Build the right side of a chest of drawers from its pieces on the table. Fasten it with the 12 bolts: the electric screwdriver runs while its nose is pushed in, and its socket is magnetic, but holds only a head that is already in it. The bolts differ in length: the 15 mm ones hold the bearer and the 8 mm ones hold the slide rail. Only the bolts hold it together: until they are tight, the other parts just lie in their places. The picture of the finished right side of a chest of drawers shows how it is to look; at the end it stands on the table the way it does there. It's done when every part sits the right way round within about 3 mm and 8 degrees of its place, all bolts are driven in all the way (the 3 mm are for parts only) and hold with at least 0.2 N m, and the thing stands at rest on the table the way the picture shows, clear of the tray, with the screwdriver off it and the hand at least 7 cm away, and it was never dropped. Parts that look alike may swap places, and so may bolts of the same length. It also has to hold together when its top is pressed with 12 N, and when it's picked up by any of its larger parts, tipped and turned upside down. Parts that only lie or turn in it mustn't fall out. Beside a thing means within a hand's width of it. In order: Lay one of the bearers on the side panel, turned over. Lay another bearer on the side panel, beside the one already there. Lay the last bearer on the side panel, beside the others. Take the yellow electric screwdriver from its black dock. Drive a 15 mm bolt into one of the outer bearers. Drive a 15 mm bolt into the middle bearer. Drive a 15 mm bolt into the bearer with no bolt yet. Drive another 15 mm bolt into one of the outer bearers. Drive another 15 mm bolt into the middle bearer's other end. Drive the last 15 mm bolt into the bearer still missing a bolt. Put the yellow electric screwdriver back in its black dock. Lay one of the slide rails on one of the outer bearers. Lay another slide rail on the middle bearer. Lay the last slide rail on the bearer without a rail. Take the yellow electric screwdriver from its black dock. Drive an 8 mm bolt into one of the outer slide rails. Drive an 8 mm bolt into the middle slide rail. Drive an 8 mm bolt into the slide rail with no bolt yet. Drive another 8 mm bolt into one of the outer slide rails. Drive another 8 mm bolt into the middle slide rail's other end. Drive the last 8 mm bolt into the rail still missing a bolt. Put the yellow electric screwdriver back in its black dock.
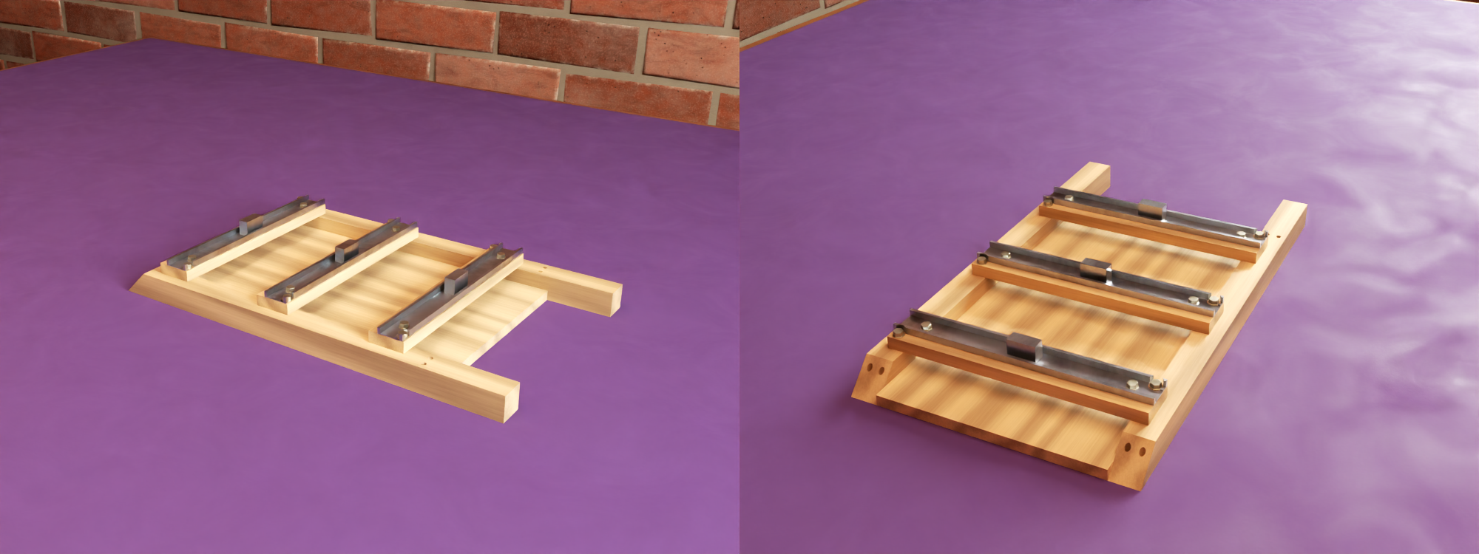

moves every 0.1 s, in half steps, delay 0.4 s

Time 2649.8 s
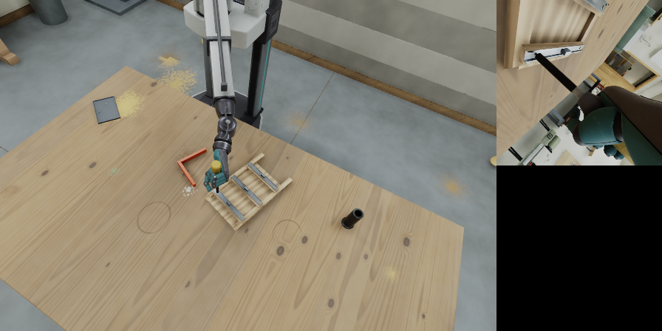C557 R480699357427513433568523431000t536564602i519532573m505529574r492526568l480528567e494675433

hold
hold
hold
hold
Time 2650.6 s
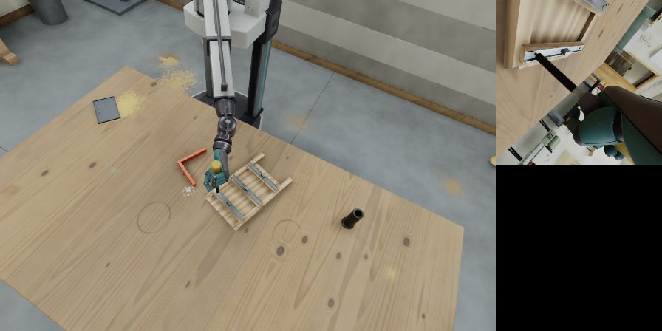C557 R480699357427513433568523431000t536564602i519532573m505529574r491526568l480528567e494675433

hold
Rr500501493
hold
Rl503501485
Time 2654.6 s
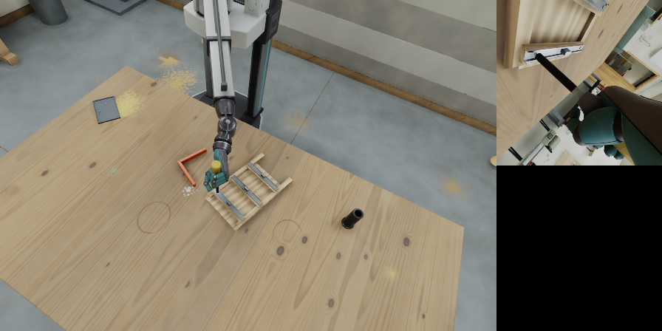C557 R480699357427513433568523431000t536564602i519532573m505529574r492526568l480528567e494675433

hold
hold
hold
Ri501499493r500501493l502501486
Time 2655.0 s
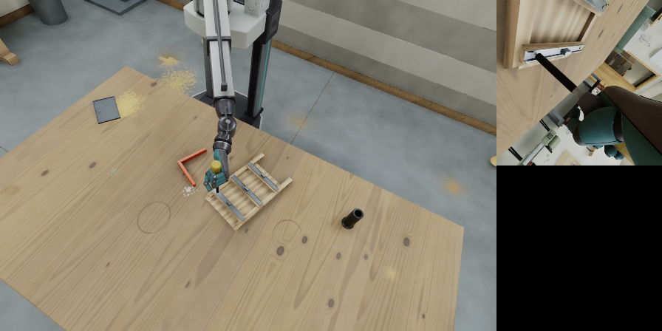C557 R480699357427513433568523431000t536564602i519531574m505529574r491526568l480528567e494675433

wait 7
Rr501501493
hold
hold
Ri501500493
hold
Rr500500493
Rl502501485
hold
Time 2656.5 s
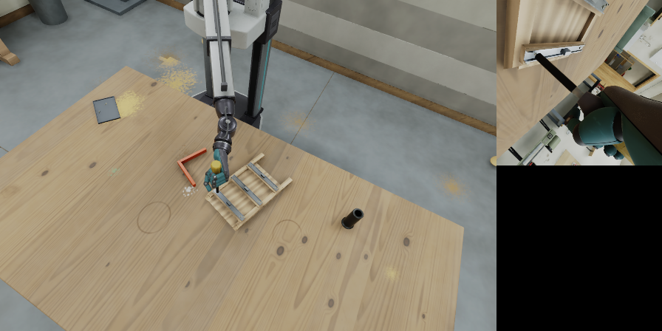C557 R480699357427513433568523431000t536564602i519531574m505529574r492526568l480528567e494675433

Rr499500493
hold
hold
hold
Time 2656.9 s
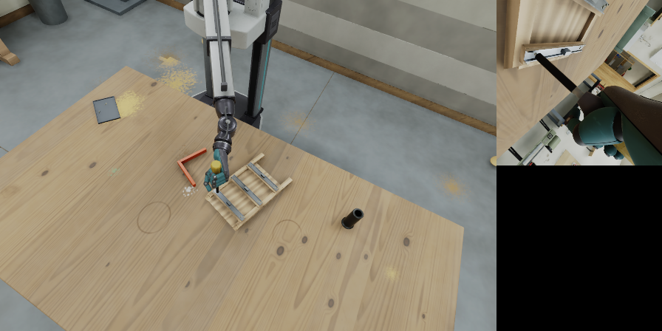C557 R480699357427513433568523431000t536564602i519532574m505529574r492526568l480528567e494675433

hold
Rt498502499
hold
Rt497503499
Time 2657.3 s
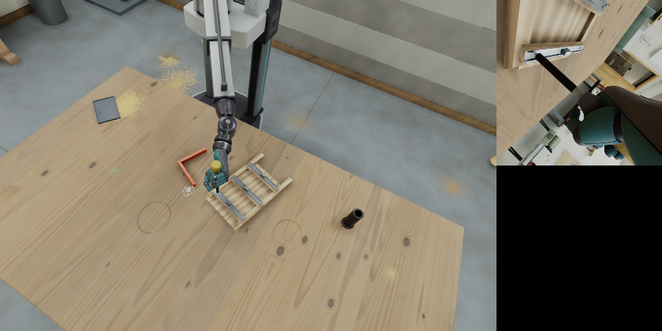C557 R480699357427513433568523431000t536564602i519532574m505529574r491526568l480528567e494675433

Rr500501493
hold
Rt497503498
hold
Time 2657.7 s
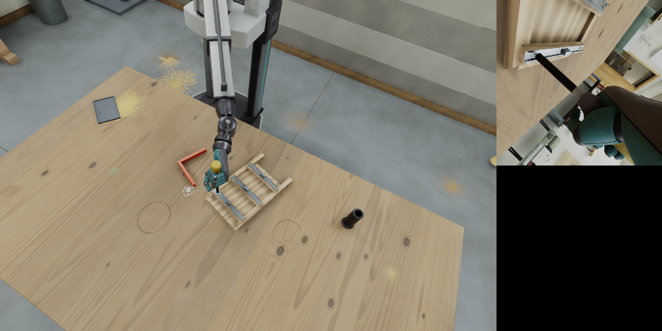C557 R480699357427513433568523431000t536564602i519532574m505529574r491526568l480528567e494675433

Rt497504498
Ri501499492
hold
hold
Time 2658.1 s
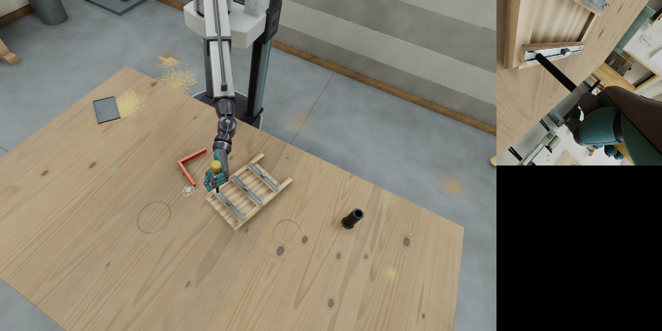C557 R480699357427513433568523431000t535564602i519532574m505529574r492526568l480528567e494675433

Rl503501485
hold
hold
Rt498504498
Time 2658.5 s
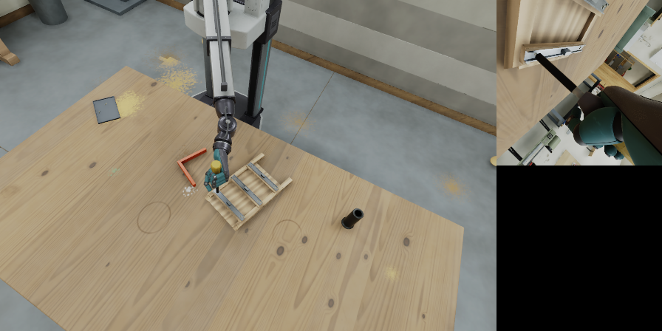C557 R480699357427513433568523431000t535565602i519532574m505529574r492526568l480528567e494675433

hold
Rr501500492l502501485
Rt497504497
hold
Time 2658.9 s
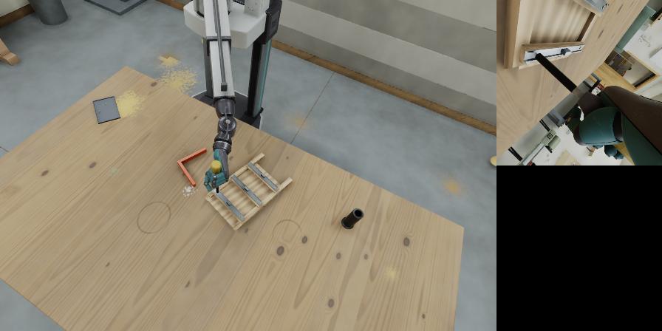C557 R480699357427513433568523431000t535565602i519532574m505529574r492526568l480528567e494675433

Ri502498492
hold
Rr500500493
Rt498503499
